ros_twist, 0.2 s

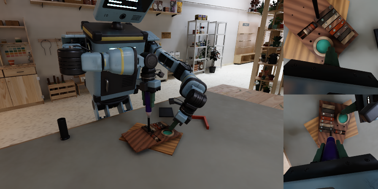R 433 -28 186, 0 0 -100, 95 30 0, 34. L 490 75 44, -46 -27 -85, -50 86 0, 0. Base. Camera 1022 -445 472, -80 51 -31, 55 83 -3

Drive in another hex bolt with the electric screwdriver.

right_twist: {linear: {x: 0.000, y: 0.000, z: 0.000}, angular: {x: 0.00, y: 0.00, z: 0.00}}
right_gripper: {position: 0.020}
left_twist: {linear: {x: 0.000, y: 0.000, z: 0.000}, angular: {x: 0.00, y: 0.00, z: 0.00}}
left_gripper: {position: 0.000}
cmd_vel: {linear: {x: 0.000, y: 0.000}, angular: {z: 0.00}}
